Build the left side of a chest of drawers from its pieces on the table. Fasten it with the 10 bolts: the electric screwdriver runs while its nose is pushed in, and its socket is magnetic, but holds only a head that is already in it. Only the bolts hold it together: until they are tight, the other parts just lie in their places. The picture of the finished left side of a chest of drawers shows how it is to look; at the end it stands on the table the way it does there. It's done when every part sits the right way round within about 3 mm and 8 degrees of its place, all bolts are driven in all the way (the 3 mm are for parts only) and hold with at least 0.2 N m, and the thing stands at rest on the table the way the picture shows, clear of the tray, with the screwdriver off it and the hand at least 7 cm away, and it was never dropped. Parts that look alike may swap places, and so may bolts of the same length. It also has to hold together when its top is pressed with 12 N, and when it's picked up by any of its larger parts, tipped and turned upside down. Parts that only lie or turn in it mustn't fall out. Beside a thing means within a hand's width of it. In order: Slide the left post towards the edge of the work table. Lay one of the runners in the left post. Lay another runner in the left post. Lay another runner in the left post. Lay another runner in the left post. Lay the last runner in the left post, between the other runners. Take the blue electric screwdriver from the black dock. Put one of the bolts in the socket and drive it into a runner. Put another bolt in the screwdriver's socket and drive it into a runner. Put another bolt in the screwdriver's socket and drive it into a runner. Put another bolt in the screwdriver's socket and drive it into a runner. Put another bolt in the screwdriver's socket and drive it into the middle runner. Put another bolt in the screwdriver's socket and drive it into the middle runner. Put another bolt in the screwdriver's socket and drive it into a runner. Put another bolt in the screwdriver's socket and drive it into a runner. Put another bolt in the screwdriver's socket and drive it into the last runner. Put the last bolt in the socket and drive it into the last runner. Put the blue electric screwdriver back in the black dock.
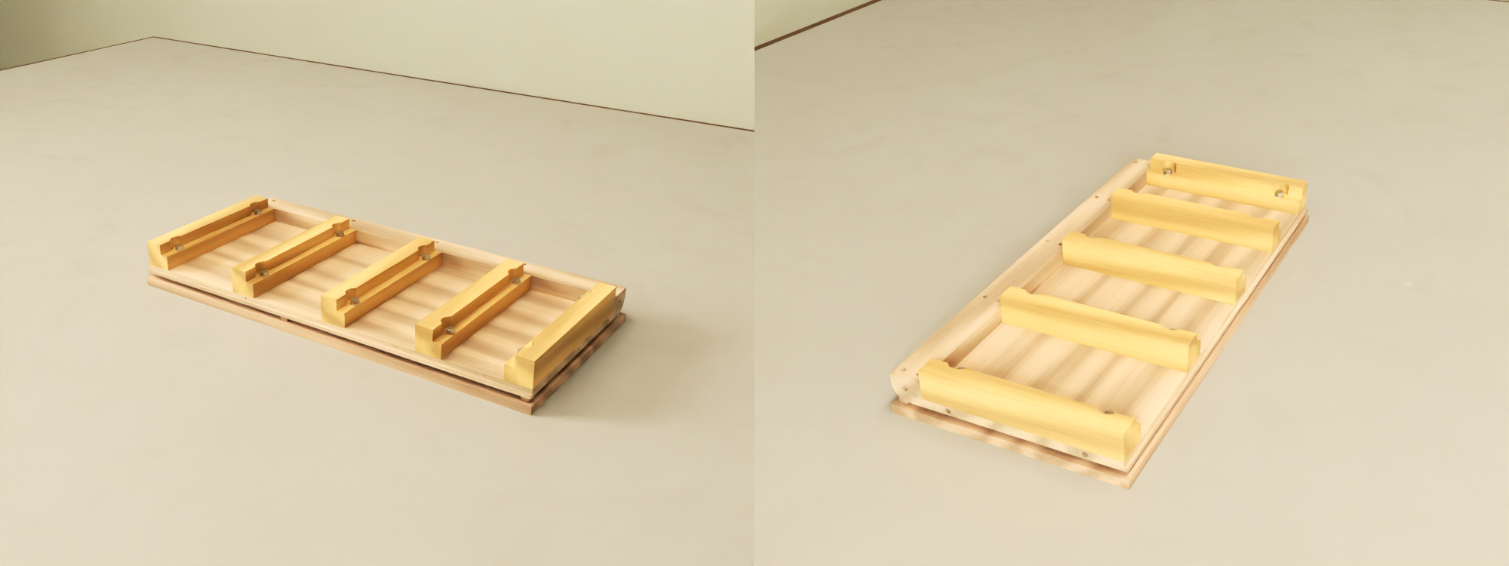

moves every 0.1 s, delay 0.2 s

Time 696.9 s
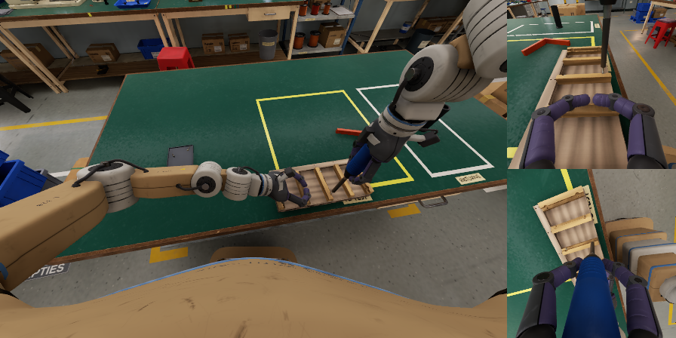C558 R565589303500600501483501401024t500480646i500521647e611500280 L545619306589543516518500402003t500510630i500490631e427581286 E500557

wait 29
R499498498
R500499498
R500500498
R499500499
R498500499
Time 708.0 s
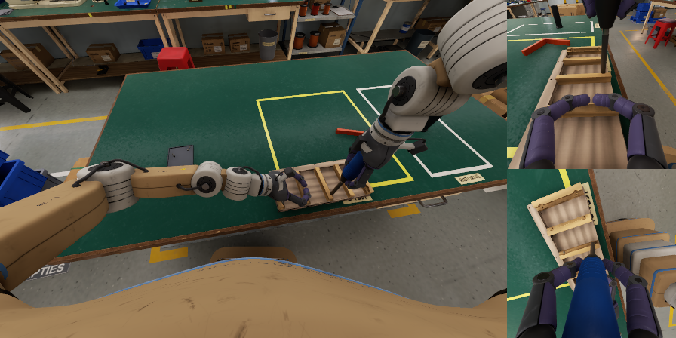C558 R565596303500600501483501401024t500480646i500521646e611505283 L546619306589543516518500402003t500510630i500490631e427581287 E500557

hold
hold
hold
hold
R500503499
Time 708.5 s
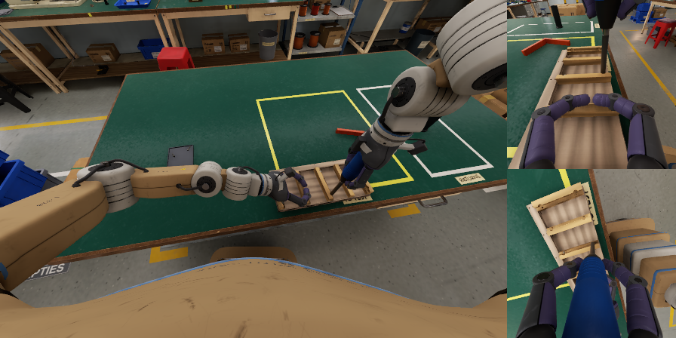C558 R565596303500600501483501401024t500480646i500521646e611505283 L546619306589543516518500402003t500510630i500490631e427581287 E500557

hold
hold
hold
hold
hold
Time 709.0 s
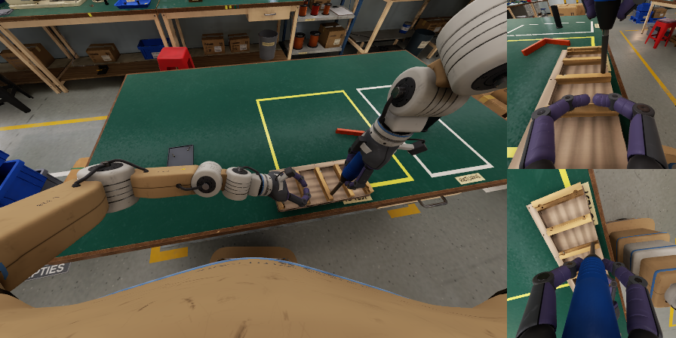C558 R565596303500600501483501401024t500480646i500521646e611505283 L546619306589543516518500402003t500510630i500490631e427581287 E500557

hold
hold
hold
hold
R499503499
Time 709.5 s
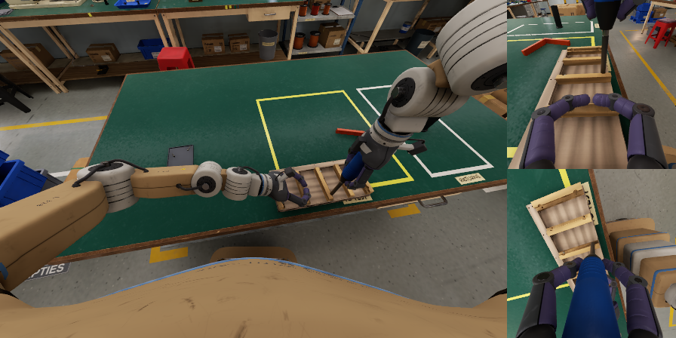C558 R565596303500600501483501401024t500480646i500521646e611505283 L546619306589543516518500402003t500510630i500490631e427581287 E500557

hold
Rt500527487
R500502498
hold
hold
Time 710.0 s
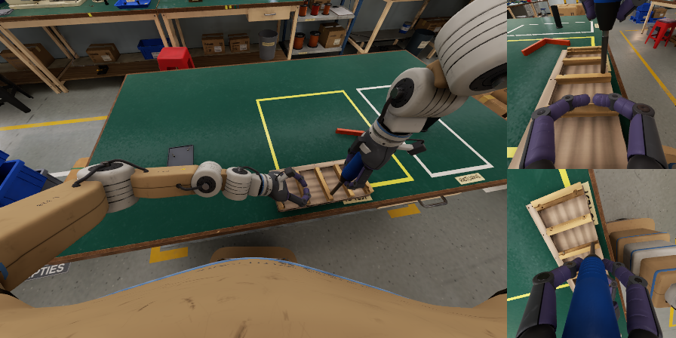C558 R565596303500600501483501401024t500480646i500521646e611505283 L546619306589543516518500402003t500510630i500490631e427581287 E500557

hold
hold
R499502499e511552515
hold
hold
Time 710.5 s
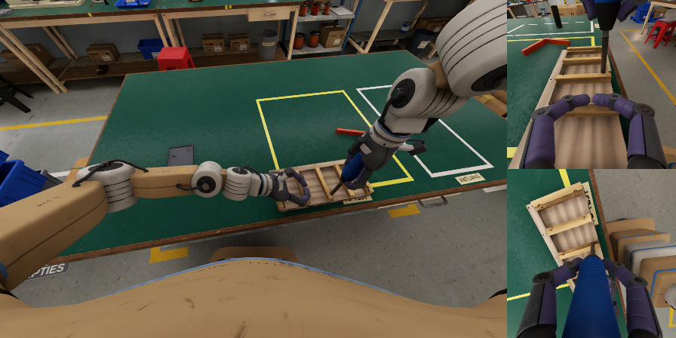C558 R565596303500600501484501401024t500480646i500521647e613512286 L546619306589543516518500402003t500510630i500490631e427581287 E500557

hold
hold
Rt500527486
hold
hold
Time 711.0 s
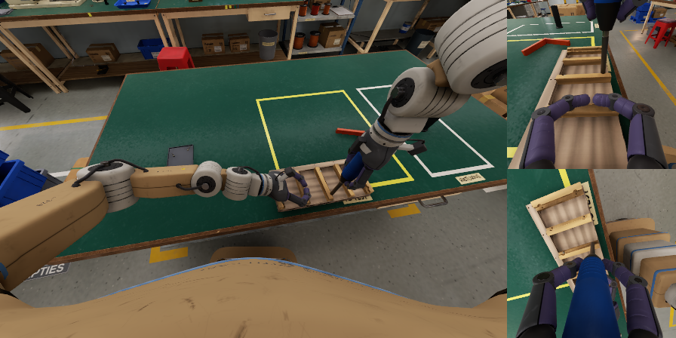C558 R565596303500600501483501401024t500480646i500521646e614517287 L546619306589543516518500402003t500510630i500490631e427581287 E500557

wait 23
R501502499500500501500 L498498499
R504502499500500504500 L497496499
R509502500499500508500e521504484 L493493500500500501500
R514503501498500512500e529504476 L485491502
R516503502497500515500e532507471 L475490506500501502500
R517503502497500516500 L464491510499502503500
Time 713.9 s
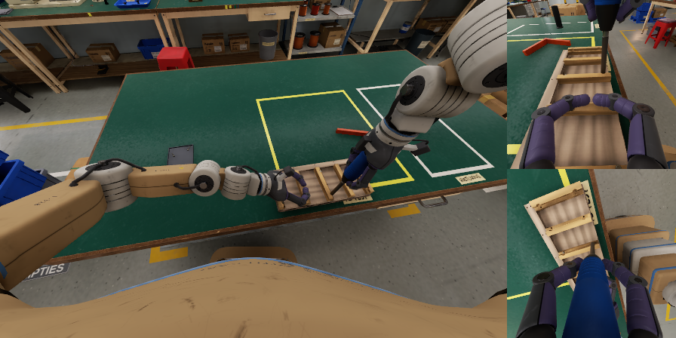C558 R567596303492600499483498401024t500480646i500521646e622518280 L543617306589543516518500402003t500510630i500490631e424579287 E500557

R517504502498500515500 L456494513499502504500e466479506
R515504502499501513500 L450494516499503505500
R511503501499501510500 L449496516499503505500
R506499500499500506500 L449496516499503505500
R502495499500500502500 L449496515499504506500
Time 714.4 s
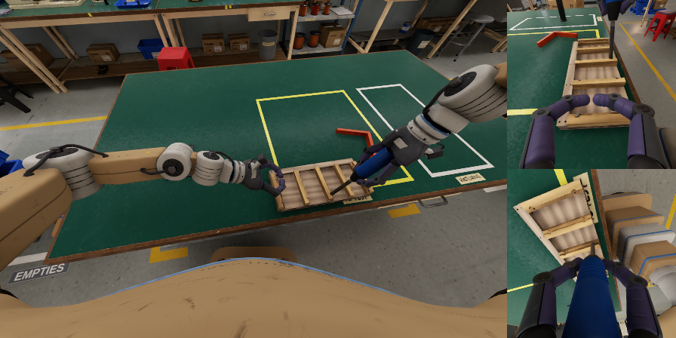C558 R575597305465594495484489402024t500481646i500522647e635525267 L521614313586550513515500401003t500510630i500490631e405569288 E500557

R500491499 L448496514500505507500e474473497
R498487498 L447496512500506511500
R496484498501500497500 L448497509500508517500
R495484498501500496500e494487506 L449498506500511523500
R496486498 L449498503501515529500
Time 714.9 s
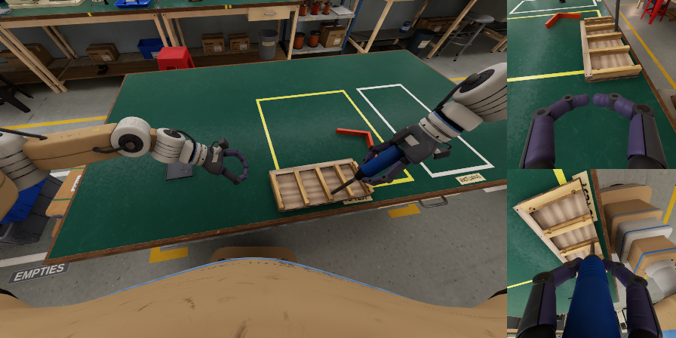C558 R576594305462592494485488402024t500480646i500521647e635524265 L494613320578563506507501400003t500510630i500490631e392555287 E500557

R496488498500500499500e495488503 L449497501503518533500
R493487499 L450497500506520535500
R486485499500500499500 L451496500509523534500t500501500i500499500
R478486500500500498500 L454499501510527530500e528466512
R471488500500500498500 L460504504509532524500t500501500e526469508
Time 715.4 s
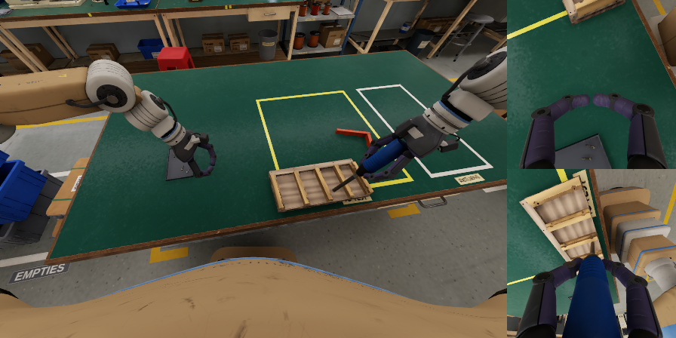C558 R573588305466594495484489402024t500480646i500521647e632518267 L466614321533594495475504403003t500510630i500490631e400533294 E500557

R465492500501500498500e479490519 L466508509507538517500t500501500i500499500
R463495499501500498500 L471510512505544511500t500502500i500498500
R461493501501500498500 L476509516503549505500
R462494500500500498500 L479511516501547502500t500502500e505498502
R462494500500500498500 L483510515501543500500i500499500
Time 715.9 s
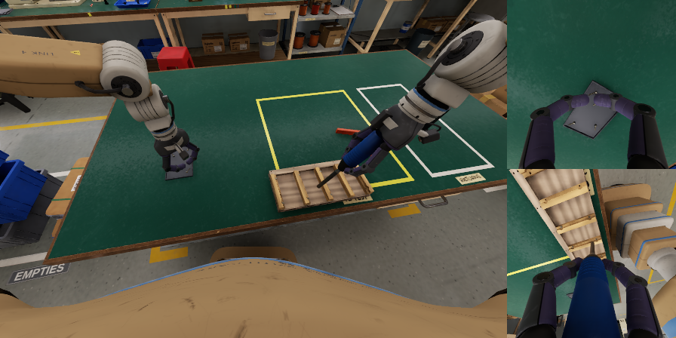C558 R556584305470595496484490402024t500480646i500521647e621511278 L446618325501600500418501443007t500512630i500489631e407524296 E500557

R464495499501500498500 L488508512501535500500
R464494499501500498500 L491505508501524500500
R462494500501500498500 L495502504501515500500
R461495500501500498500 L498500502
R463496500501500498500e460492511
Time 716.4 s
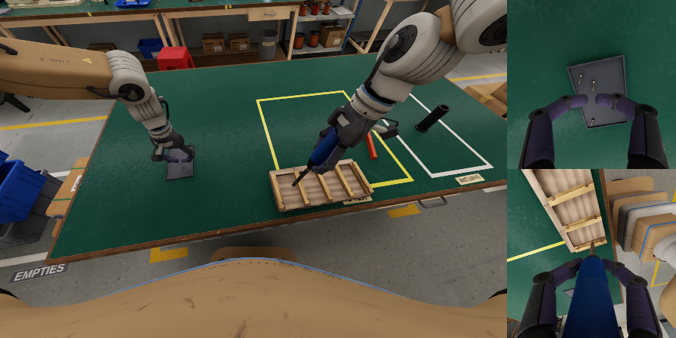C558 R536582306474597496483492402024t500480646i500521647e602507289 L439623332501600501400501504009t500513630i500487631e408525296 E500557

R464495500501500498500
R465495500501500498500
R464496500501500498500 L500498498
R466498500501500498500
R473502500
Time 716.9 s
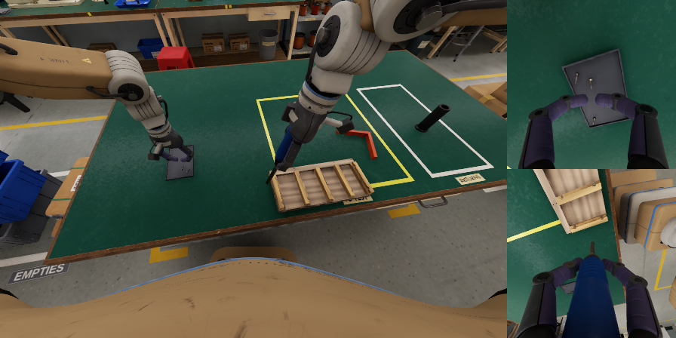C558 R516581306479598497483494402024t500480646i500521647e581503293 L439623332501600501400501507009t500513630i500487631e408524296 E500557

R481506500501500499500
R491511499
R497515498
R500515499
R501512499
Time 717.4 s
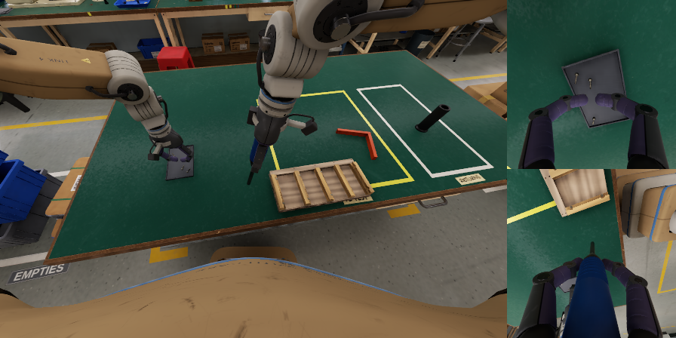C558 R505585307482598498483495402024t500480646i500521647e570506295 L439623332501600501400501507009t500513630i500487631e408524296 E500557

R501508499
R501504498
hold
hold
hold
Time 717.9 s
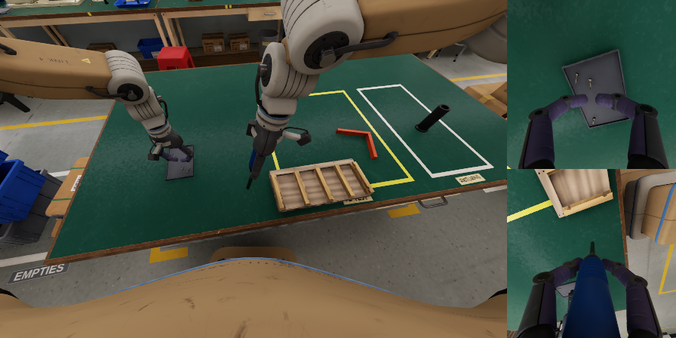C558 R505591306482598498483495402024t500480646i500521647e570509296 L439623332501600501400501507009t500513630i500487631e408524296 E500557

hold
hold
hold
hold
hold
hold
hold
hold
hold
hold
hold
hold
hold
Rt500527487
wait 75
L501501499
L501504498499500499500
L501508497499500497500
L500512496500500496500
L500513496500500496500
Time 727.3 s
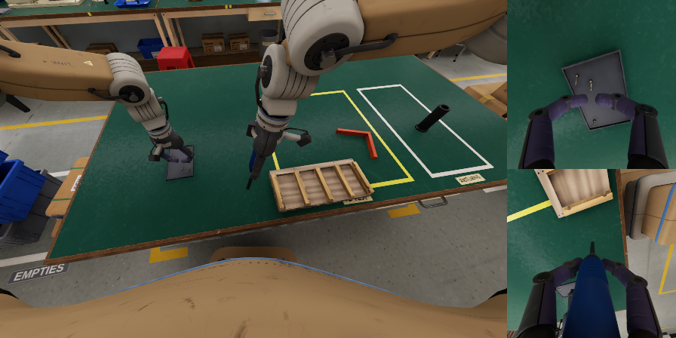C558 R505591307482598498483495402024t500480646i500521647e570509296 L439626332503600500400503507009t500513630i500487631e408526296 E500557

L500512497
L501508498500500499500
L502504498
hold
hold
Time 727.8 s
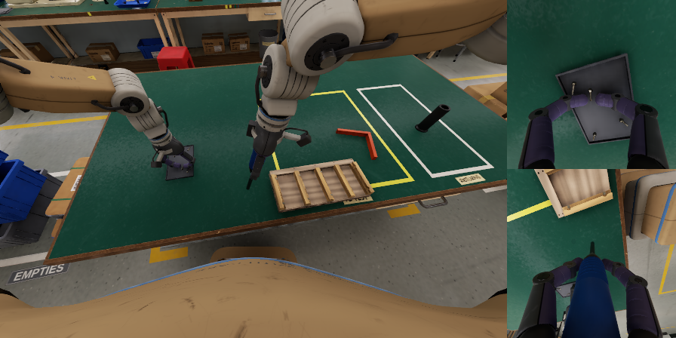C558 R505591307482598498483495402024t500480646i500521647e570509296 L439632331507600500400507507009t500513630i500487631e406531296 E500557

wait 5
L501499499
L501500499
L501501499
L501502499t500500501
Lt500500501i500501499
Lt500498500i500504498
Lt500497499i500506497
Lt500498500
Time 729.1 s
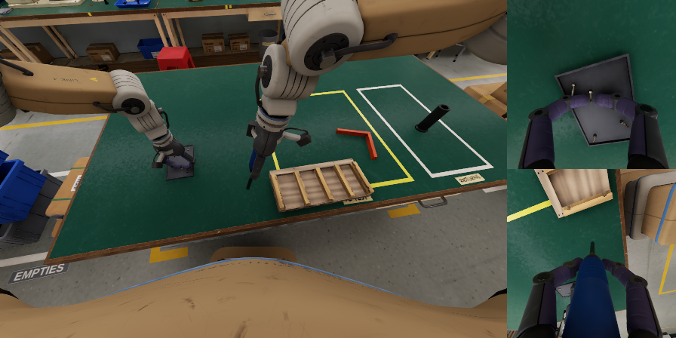C558 R505591307482598498483495402024t500480646i500521647e570509296 L439632331507600500400507507008t500512629i500488630e406531296 E500557

L501500498i500504499
L501498499t500499501
Lt500499501i500502500
Lt500498501i500502500
Lt500498500
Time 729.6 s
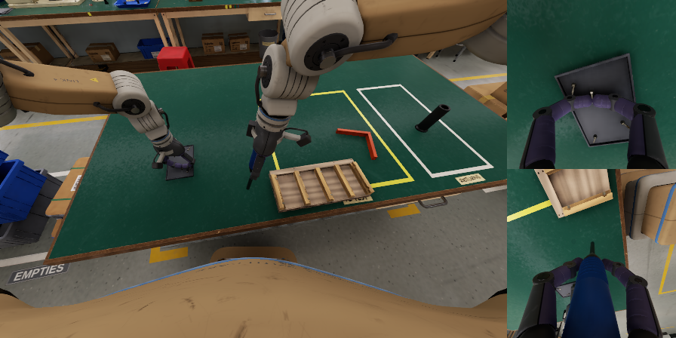C558 R505591307482598498483495402024t500480646i500521647e570509296 L439632331507600500400507507000t500509628i500494628e406531296 E500557

Li500503499
Lt500498500
hold
hold
Li500504498
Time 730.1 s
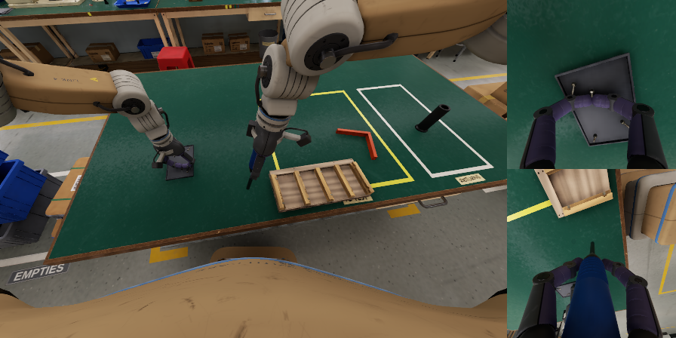C558 R505591307482598498483495402024t500480646i500521647e570509296 L439632331507600500400507507000t500508628i500494629e406531296 E500557

L501500498
L501501498t500498499
L501502498
hold
Lt500498500
hold
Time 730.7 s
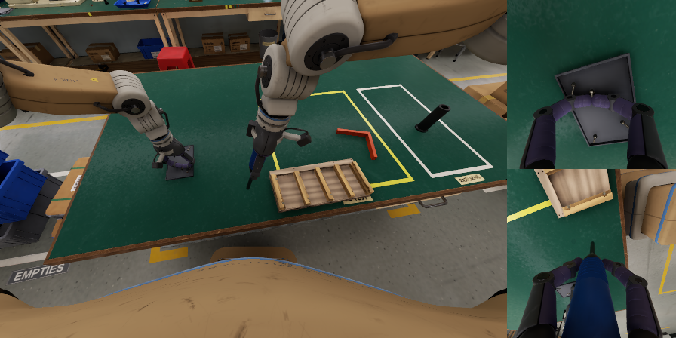C558 R505591307482598498483495402024t500480646i500521647e570509296 L439632331507600500400507507000t500508628i500494629e406531296 E500557

hold
Le499511500
hold
hold
hold
L501499499
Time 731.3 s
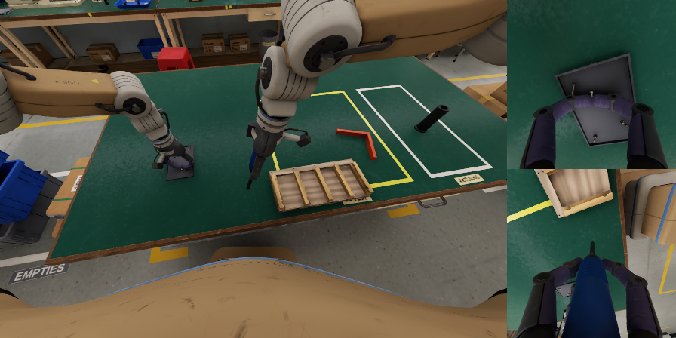C558 R505592307482598498483495402024t500480646i500521647e570509297 L439633331507600500400507507000t500508628i500494629e405534296 E500557

L501496499
L500494498
L500492498500500501500
L501490498501500505500
L501491498501500507500t500498499
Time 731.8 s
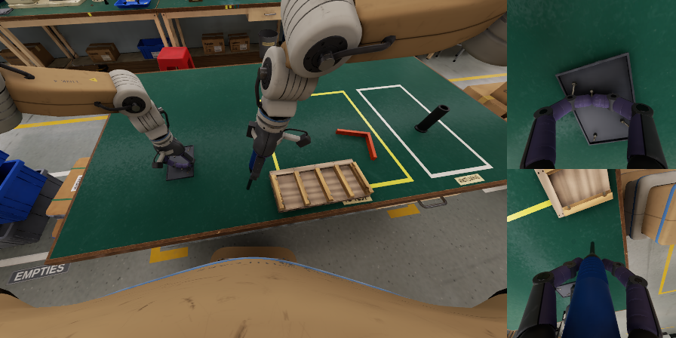C558 R505592307482598498483495402024t500480646i500521647e570509296 L439632331507600500400507507000t500508629i500494629e405533296 E500557

L501494499i500505498
hold
hold
hold
Lt500497499
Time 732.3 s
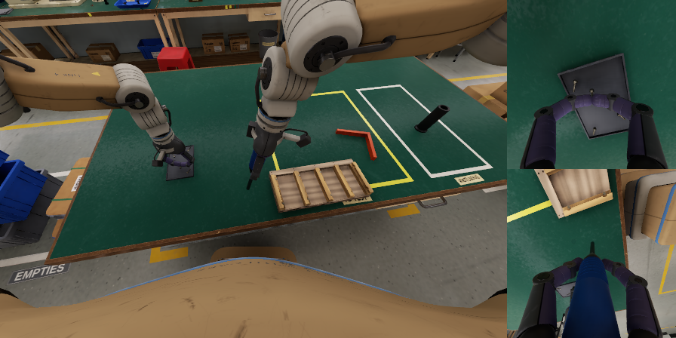C558 R505591307482598498483495402024t500480646i500521647e570509296 L439629331500600501400500507000t500508629i500494630e407531297 E500557

hold
hold
hold
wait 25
L502498497500498500500
R501497500 L504498496500495500500
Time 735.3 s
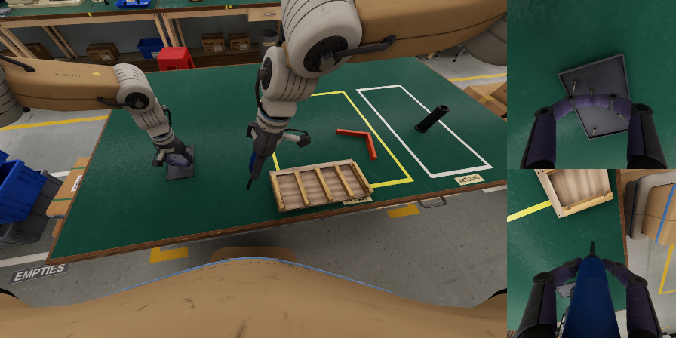C558 R505592307482598498483495402024t500480646i500521647e570509296 L439629331500600500400500507000t500508629i500494630e408531297 E500557

L507498494500491500500
L510498491500488501500
L511498490500486501500
L513498489500484500500
R501498500 L513498489500482500500
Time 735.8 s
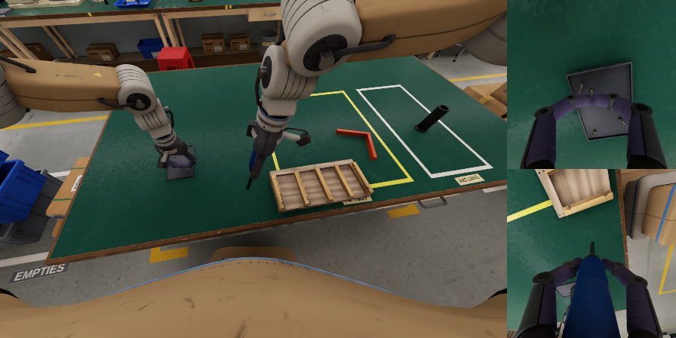C558 R505591307482598498483495402024t500480646i500521647e570509296 L442629328500600500400500492000t500508629i500494630e408532297 E500557

L512498489500482500500
L512498488500483500500
L512498488500483500500
L513498488500482500500e506501502
L513498488499483500500i500504497
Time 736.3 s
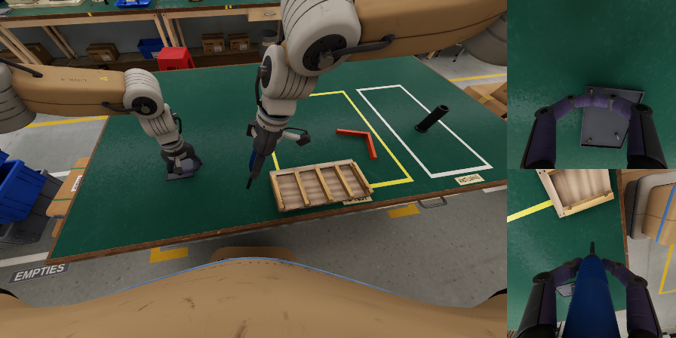C558 R505591307482598498483495402024t500480646i500521647e569509296 L449629323500600500408500460000t500507629i500494630e409534297 E500557

L512498488499483500500
L513497488500482500500
L513498488500482500500e507499502
Re500501501 L513498488500482500500e509495503
L512498488500483500500
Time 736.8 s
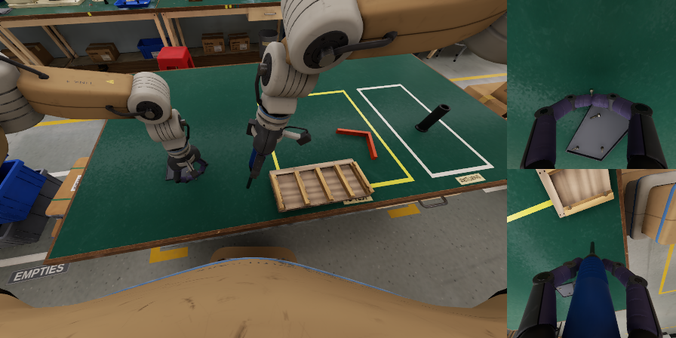C558 R504590307482598498483495402024t500480646i500521647e570509296 L456627317500600500427500432000t500507629i500494630e412534298 E500557

L513497488500483500500
L512500487500482500500
L513498489500482500500
L513499488500483499500
L512498489500484498500
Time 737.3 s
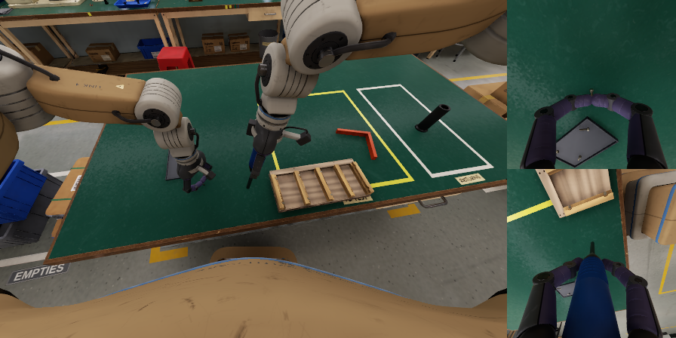C558 R504591307482598498483495402024t500480646i500521647e569509296 L462628312499600500453500412000t500507629i500494630e416535300 E500557

L511498491500486496500
L511498494501489493500
L511499495501492489500
L512500497501494487500
L511500498502495485500t500498498
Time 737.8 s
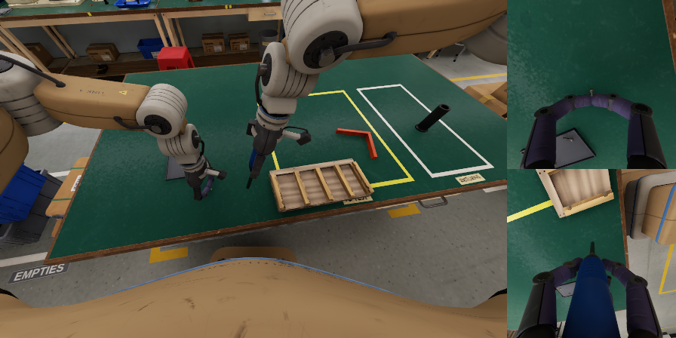C558 R504591307482598498483495402024t500480646i500521647e569509296 L468627308507600501477503403000t500507629i500494630e413538299 E500557

L511499498502495485500
L511499498501495485500
L512500498501496484500
L512500498501496484500
L511500497501496484500
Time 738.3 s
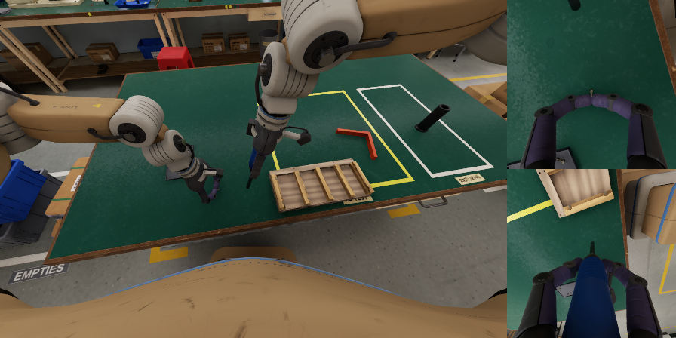C558 R505591307482598498483495402024t500480646i500521647e570509296 L475627307534594505489509401000t500508629i500494630e399546292 E500557

L512500498501496484500
L512500498501496484500
L512501498500496484500
L512501498500496484500
L512501498500497484500
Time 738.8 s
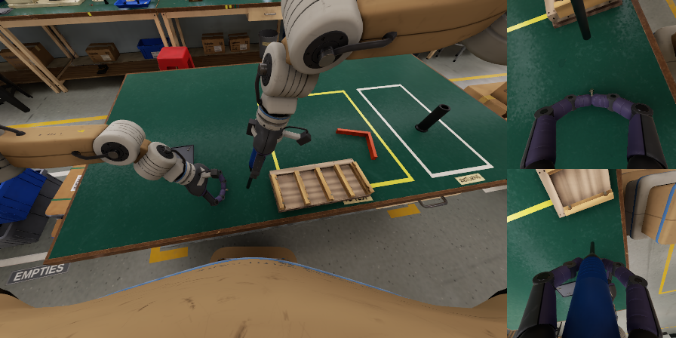C558 R505591307482598498483495402024t500480646i500521647e570509296 L482628307559580510500512401000t500507629i500494630e389556283 E500557

L512501497500497484500
L512501497499497484500
L512500497499497484500
L512500498499497484500e500517489
L512500498499498484500t500497499i500504498
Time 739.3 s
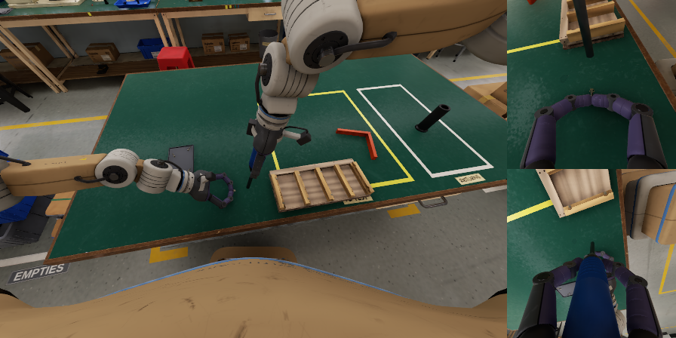C558 R505591307482598498483495402024t500480646i500521647e570509296 L489628306579560513509509401000t500507629i500494630e386566275 E500557

L512500497499498484500
L512500497499497484500
L512501497499498484500
L512501498499498485500
L510501498499499489500
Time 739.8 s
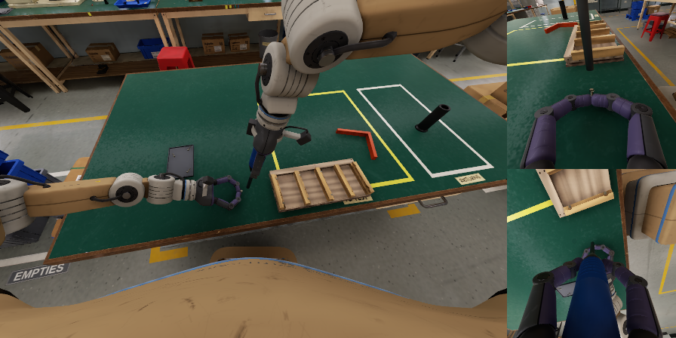C558 R505591307482598498483495402024t500480646i500521647e570509296 L495628306592535515515503401000t500507629i500494630e388576270 E500557

L508501498500499492500
L506502499500499495500
L504502499
L502501500500500499500
hold
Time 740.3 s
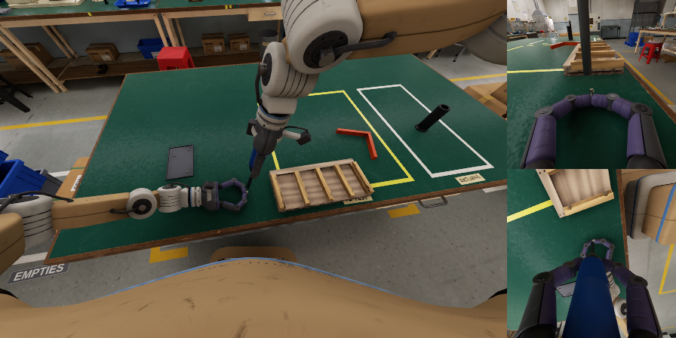C558 R505591307482598498483495402024t500480646i500521647e570509297 L499629305597520516517499401000t500507629i500494630e392583267 E500557

hold
hold
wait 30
R502499498
R503501497
R502505496
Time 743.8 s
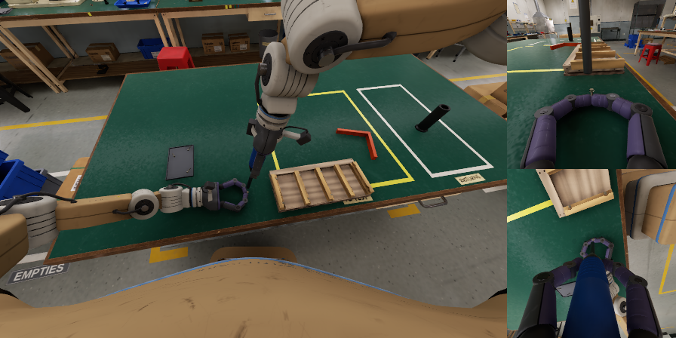C558 R505591307482598498483495402024t500480646i500521647e570509297 L499630306597519516517499401000t500507629i500494630e392583267 E500557

R501509496
R501510497
R500506498
R500503499 L501498499
hold
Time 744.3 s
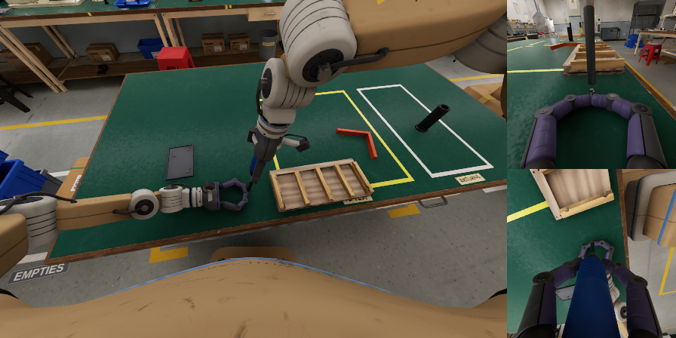C558 R505596306482598498483495402024t500480646i500521647e570512298 L499630306597519516517499401000t500507629i500494630e392583267 E500557

R501499499
R500499499
hold
R501499499
R501500499
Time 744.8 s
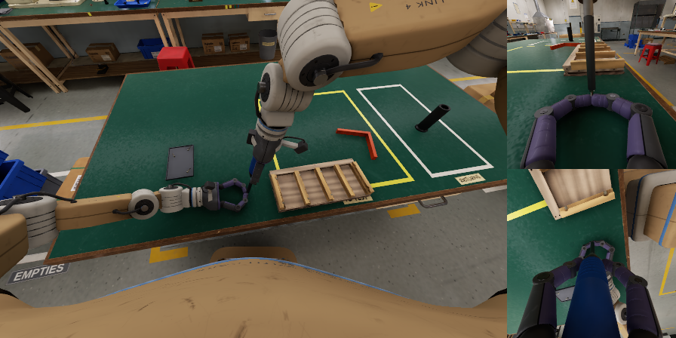C558 R504596306482598498483495402024t500480646i500521647e569513298 L499629306597519516517499401000t500507629i500494630e392583267 E500557

R501500498
R501500498
R501500499 Li500504498
R500501499
R500502499 Li500505498
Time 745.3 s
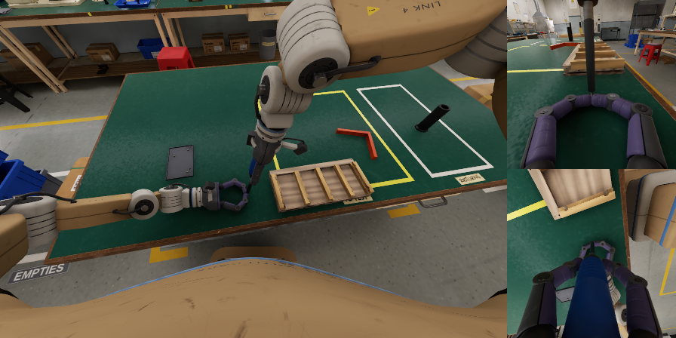C558 R504597306482598498483495402024t500480646i500521647e569513298 L499630306597519516517499401000t500507629i500494630e392583267 E500557

R500503499 Lt500497498
R500504499
Li500505497
R501502498
Li500504498
